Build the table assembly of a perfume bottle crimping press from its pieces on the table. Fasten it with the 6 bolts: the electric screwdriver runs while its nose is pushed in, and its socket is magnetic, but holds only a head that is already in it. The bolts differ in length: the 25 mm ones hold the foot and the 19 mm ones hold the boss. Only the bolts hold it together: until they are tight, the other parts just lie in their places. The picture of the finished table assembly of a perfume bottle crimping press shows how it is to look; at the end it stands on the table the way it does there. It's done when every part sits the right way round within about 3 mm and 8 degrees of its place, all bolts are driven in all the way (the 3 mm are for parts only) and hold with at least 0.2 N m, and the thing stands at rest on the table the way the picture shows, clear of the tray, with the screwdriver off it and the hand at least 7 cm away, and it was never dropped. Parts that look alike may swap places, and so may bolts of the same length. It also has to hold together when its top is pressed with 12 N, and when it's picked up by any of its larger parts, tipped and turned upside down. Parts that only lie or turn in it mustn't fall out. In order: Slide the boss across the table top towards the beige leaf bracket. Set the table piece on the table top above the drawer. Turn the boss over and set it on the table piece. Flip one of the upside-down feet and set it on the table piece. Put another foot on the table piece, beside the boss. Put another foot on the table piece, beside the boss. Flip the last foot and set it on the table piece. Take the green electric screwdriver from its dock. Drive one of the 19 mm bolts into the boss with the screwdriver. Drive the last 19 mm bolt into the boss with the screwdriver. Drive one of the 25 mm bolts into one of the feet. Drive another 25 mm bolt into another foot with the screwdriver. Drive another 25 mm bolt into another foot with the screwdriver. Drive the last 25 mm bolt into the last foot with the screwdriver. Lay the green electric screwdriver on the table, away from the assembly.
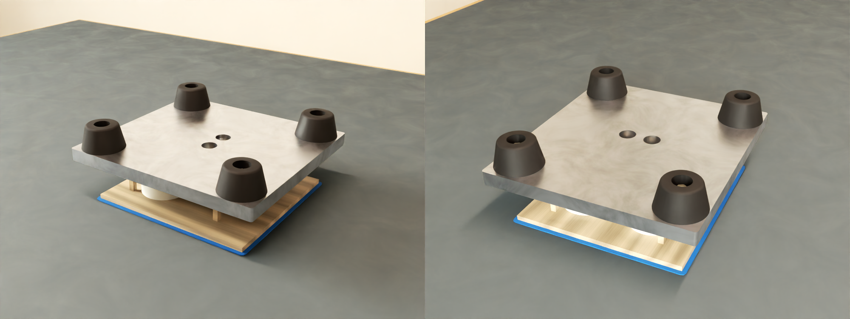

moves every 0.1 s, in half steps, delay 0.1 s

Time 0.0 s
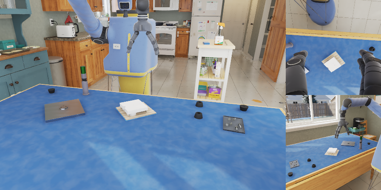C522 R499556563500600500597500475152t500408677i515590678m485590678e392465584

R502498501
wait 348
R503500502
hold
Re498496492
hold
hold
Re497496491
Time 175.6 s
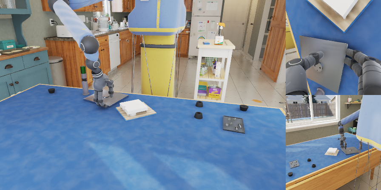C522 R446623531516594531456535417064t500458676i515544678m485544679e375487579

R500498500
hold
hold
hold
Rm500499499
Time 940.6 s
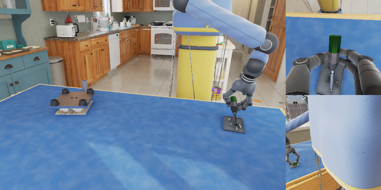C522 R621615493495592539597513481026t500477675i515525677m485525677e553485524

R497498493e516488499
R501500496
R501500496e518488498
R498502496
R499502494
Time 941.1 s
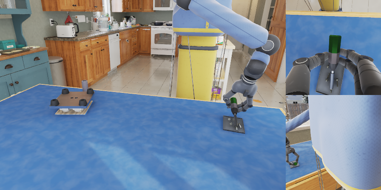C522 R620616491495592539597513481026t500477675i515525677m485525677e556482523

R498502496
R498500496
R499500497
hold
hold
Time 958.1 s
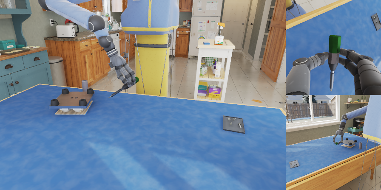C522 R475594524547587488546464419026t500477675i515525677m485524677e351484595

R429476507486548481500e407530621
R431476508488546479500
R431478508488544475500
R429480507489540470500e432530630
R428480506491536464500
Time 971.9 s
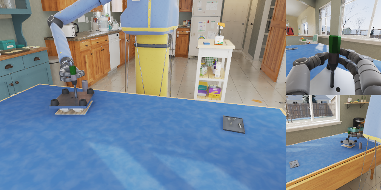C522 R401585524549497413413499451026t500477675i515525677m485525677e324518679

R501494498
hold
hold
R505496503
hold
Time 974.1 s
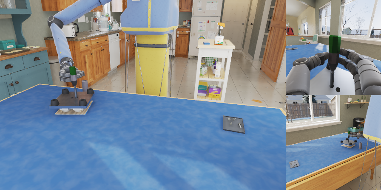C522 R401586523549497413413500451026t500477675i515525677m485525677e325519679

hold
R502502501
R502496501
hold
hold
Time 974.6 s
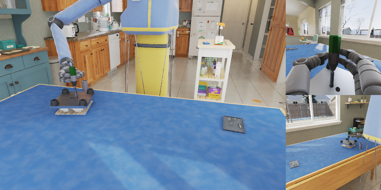C522 R401586523549497413413500451026t500477675i515525677m485525677e325519679

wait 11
R503498502
R502500501
R502502501
R503504502
R503506502
hold
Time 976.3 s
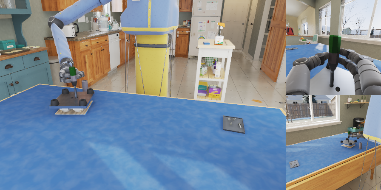C522 R401586523549497413413500451026t500477675i515525677m485525677e325520679

R502504501
hold
R503504502
R503504502
R503504502
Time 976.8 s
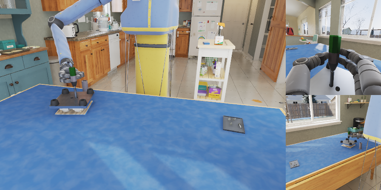C522 R401586523549497413413500451026t500477675i515525677m485524677e325520679

R503504502
hold
R502504504
hold
hold
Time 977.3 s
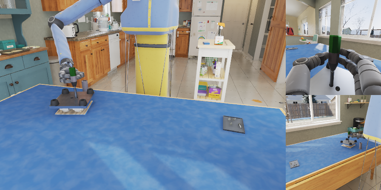C522 R401587523549497413413500451026t500477675i515525677m485524677e325520679

hold
hold
hold
hold
hold
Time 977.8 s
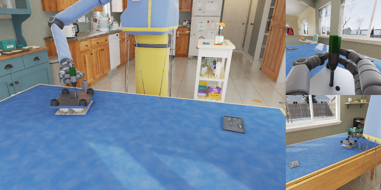C522 R401587523549497413413500451026t500477675i515525677m485524677e325520679

hold
R503502502
hold
R503504502
hold
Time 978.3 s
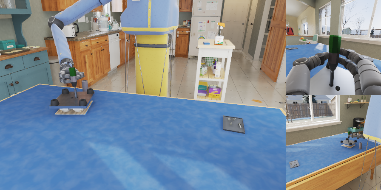C522 R401587523549497413413500451026t500477675i515525677m485524677e325520678

hold
hold
R503504502
hold
R505504503
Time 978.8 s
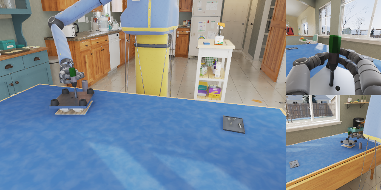C522 R401587523549497413413500451026t500477675i515525677m485524677e326520678

hold
hold
hold
R502504504
hold
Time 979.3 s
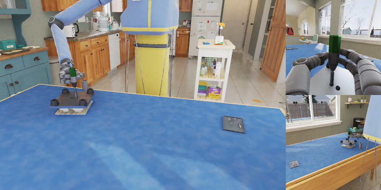C522 R401587523549497413413500451026t500477675i515525677m485524677e326521678

hold
R503504502
hold
hold
R504504505
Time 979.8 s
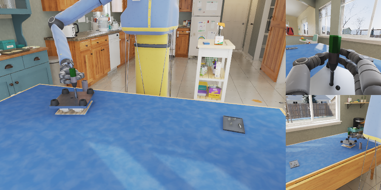C522 R401588523549497413413500451026t500477674i515526677m485525678e326521678

R502504504t500524490m500478491
Ri500475490m500476490
R503504502i500477491m500478491
hold
R502506504t500525489m500479492
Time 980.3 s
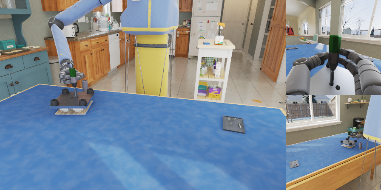C522 R401588523549497413413499451026t500477675i515525677m485525677e326521678

hold
hold
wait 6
R503500502
R503490502
R502478504
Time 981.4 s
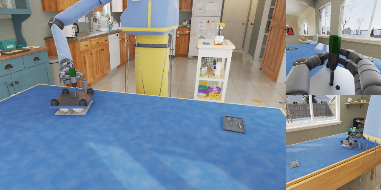C522 R401587523549497413413500451026t500477675i515525677m485525677e326520679

R502472504
R504458501500500500500
R506448502
R506446502e487472505
R504466501
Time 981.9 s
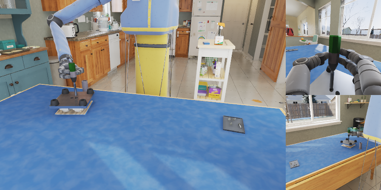C522 R401577524549498413413500451026t500477675i515525677m485525677e323515681

R502486501
hold
hold
hold
hold
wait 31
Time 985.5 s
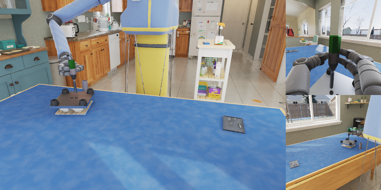C522 R401576524549497413413500451026t500477675i515525677m485525677e322514681

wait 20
B500501500
B500507500
B501516500
B501526500
B501535500
R507496500 B502543500
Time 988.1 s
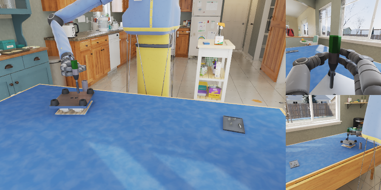C522 R409576521549497413413500451026t500477675i515525677m485525677e332514677

B502550499
B502557499
B502562500
B503566500
B503569500
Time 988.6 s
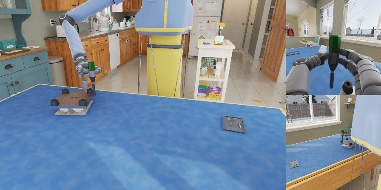C522 R437576512549497413413500451026t500477675i515525677m485525677e362514668

B503570500
B502569500
B502567500
B503564500
B503559499
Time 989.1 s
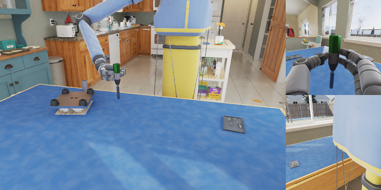C522 R472576500549497413413500451026t500477675i515525677m485525677e396514657

B502553499
B501546500
B501539500
B501530500
B501520500
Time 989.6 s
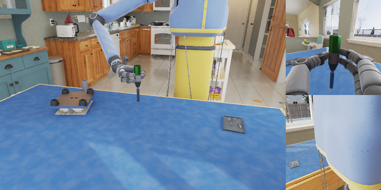C522 R496576493548497413413500452026t500477675i515525677m485525677e418514650

B501510500
hold
hold
hold
hold
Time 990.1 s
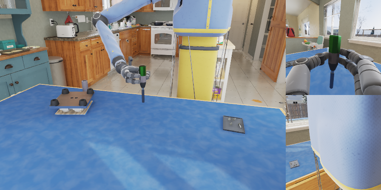C522 R499577491549497413413500451026t500477675i515525677m485525677e421514649

hold
hold
hold
hold
hold
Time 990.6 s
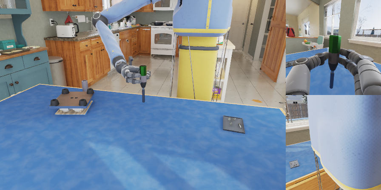C522 R500576491549497413413500451026t500477675i515525677m485525677e421514649

hold
hold
hold
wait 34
R509498497498498511500
R520502489495496525500
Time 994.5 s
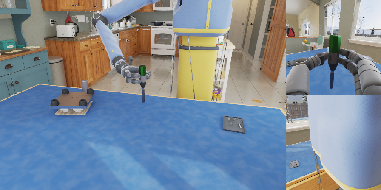C522 R500576491549498413413499451026t500477675i515525677m485525677e421514649

R530504482491494538500
R536506479490492546500
R539506476489488551500
R539506476489486551500e495478458
R538506477488486550500
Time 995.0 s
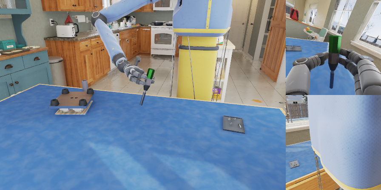C522 R508579486554510416424462447026t500477675i515525677m485524677e420510640

R536506479486486551500
R536504479486482551500
R536504479488480550500e501474452
R536504476486480549500
R536504479484480547500
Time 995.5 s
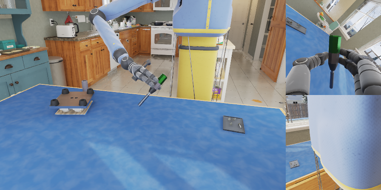C522 R517583479558525423459427446026t500476675i515525677m485524677e421505628

R535506481485478546500
R535504481485476546500e504474445
R535504478484474547500
R535504478485474546500
R536502479485474543500
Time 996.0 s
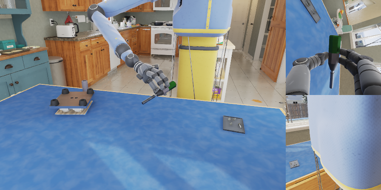C522 R526586473560539431506411455026t500476675i515525677m485524677e422499614

R535502481484472545500
R535500481482470544500e516468438
R534504479483470542500
R534506479484470540500
R532504481484468540500
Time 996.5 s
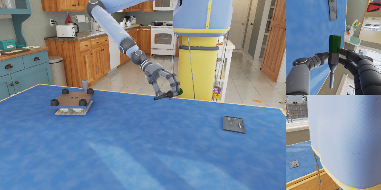C522 R535589468560552439551417478026t500476675i515525677m485524677e427492598

R532504481484466540500
R532502481484466540500e529462430
R534504479483466539500
R534502479483466539500
R534504482484466537500
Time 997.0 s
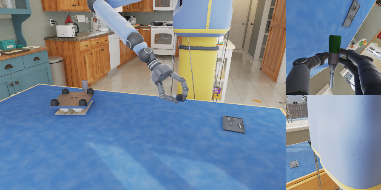C522 R543592462556564448579440511026t500476675i515525677m485524677e434483581

R532504481485464536500e543460430
R532506481487462537500
R532502481485462536500
R532504481485462536500
R531502480485462536500
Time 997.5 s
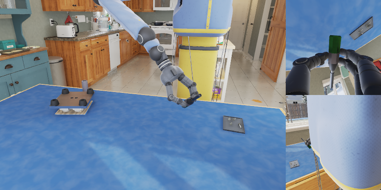C522 R551594457549575456584472547026t500476675i515525677m485524677e446473563

R531504483488462535500e560458434
R531504483488460535500
R534502482486460534500
R533502484487460533500e570460441
R530504484489458534500
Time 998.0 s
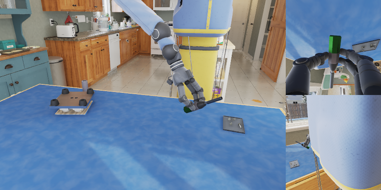C522 R559597452539584462564505577026t500477675i515525677m485524677e463461547

R532500481489458534500e566486453
R533504484492460533500
R531504483490458532500e567496459
R531506483490458532500e562508463
R530504484493458532500
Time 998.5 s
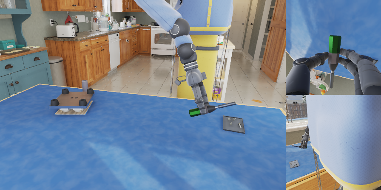C522 R567599446527591467524527593026t500477675i515525677m485524677e480457536

R533506484494458533500e572502462
R531498480493456532500e572506467
R532506486496456531500e569516470
R531500483496458531500e574510471
R535510488497458532500e575524472
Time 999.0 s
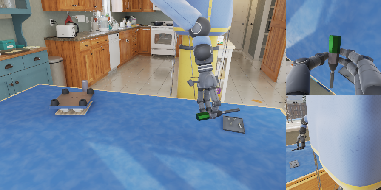C522 R574601441513595470476532592026t500477675i515525677m485524677e499458527

R534506482497456532500e579520474
R533506484499456533500
R532500481499458533500e586512477
R535508488500458532500e581526481
R533506487500456532500e578532486
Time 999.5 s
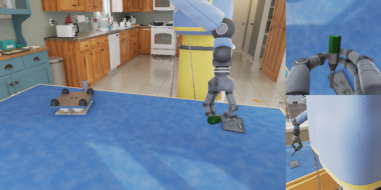C522 R582604436496596471434519572026t500477675i515525677m485524677e519461521

R533504484501458530500e573538489
R530514489502464528500e569546492
R521528495501474520500e551552496
R508528496498488511500e522554503
R501526503
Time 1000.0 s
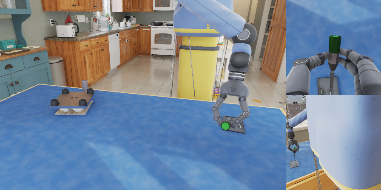C522 R589608432484594469412500547026t500477675i515525677m485524677e532471520

R500516507500500500500
R501498503
hold
hold
hold
R502496501
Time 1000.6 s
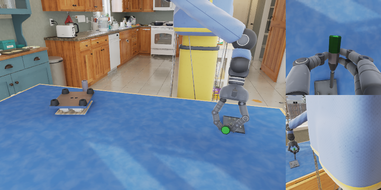C522 R588612433484594469412500547026t500477675i515525677m485524677e532473520

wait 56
R508498510500502500500
R515502520
R521506526500504500500
R521508529
R520508528503502499500
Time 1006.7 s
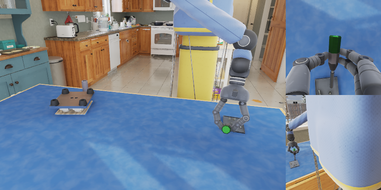C522 R591613437483594469413500549026t500477675i515525677m485524677e533474520

R517506524
R512504518
R508500513
R504498508500502500500
R504500508
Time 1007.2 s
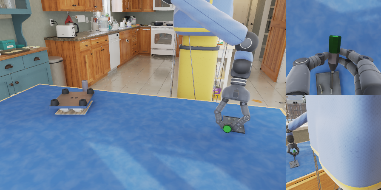C522 R594615441483594470413500549026t500477675i515525677m485524677e534476520

R504502508
R504500508
R504500508
R504502508
R504502508
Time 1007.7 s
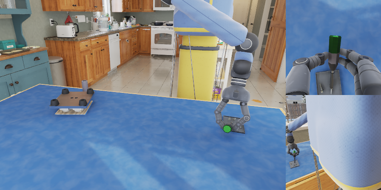C522 R595617443483594470413500550026t500477675i515525677m485524677e534477520

R505500506
hold
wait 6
R501496503
hold
hold
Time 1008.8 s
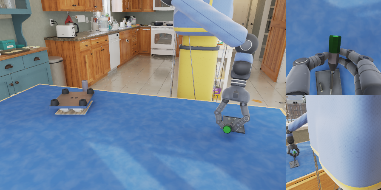C522 R595618444483594471413500550026t500477675i515525677m485524677e534477520

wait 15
Rm500480493
R502500504501500498500
R502504504504500498500
R502506501507500497500
R501504498507500497500
R500506500506500495500
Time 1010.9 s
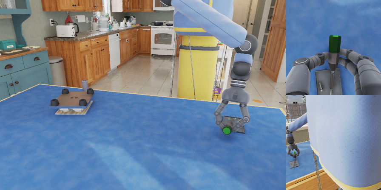C522 R596619444485595474413500550026t500477675i515525677m485524677e534479521

R500506500506500495500
R499506502508500496500
R503504502507498497500
R503502502504500498500
R505490503500500500500
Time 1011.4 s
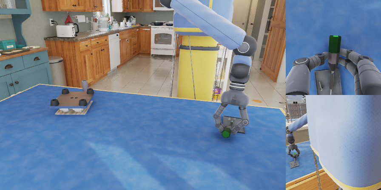C522 R596622444489598481413500549026t500477675i515525677m485524677e534481521

R503466507493500503500
R500450517488500506500
R492450536488500506500
R485458553491500506500
R480466564494500505500
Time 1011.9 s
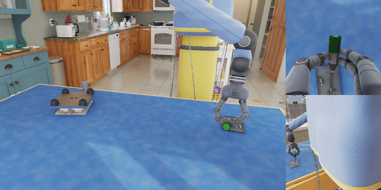C522 R594613449486595474413501550026t500477675i515525677m485524677e527472521

R479472566495500504500
R480478561498500503500
R485484543
R495490521
hold
